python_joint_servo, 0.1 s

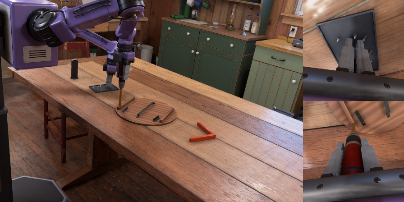R joints 129 41 42 118 -52 -72 -109, 437 -182 182, 0 -1 -100, 16 -99 1, 31. L joints 76 19 79 67 -67 -91 -133, 547 97 27, -9 5 -99, -50 -87 0, 8. Torso joints 763. Base. Camera -372 -1288 639, 62 68 -38, 76 -63 12
right.servo_j([2.245, 0.720, 0.732, 2.059, -0.909, -1.257, -1.908])
right.gripper.move(0.031)
left.servo_j([1.332, 0.327, 1.379, 1.167, -1.168, -1.594, -2.320])
left.gripper.move(0.008)
torso.move(0.763)
base.move(0.000, 0.000, 0.000)

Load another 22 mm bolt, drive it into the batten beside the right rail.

right.servo_j([2.232, 0.594, 0.749, 1.997, -0.842, -1.305, -1.852])
right.gripper.move(0.000)
left.servo_j([1.331, 0.328, 1.379, 1.166, -1.167, -1.594, -2.323])
left.gripper.move(0.009)
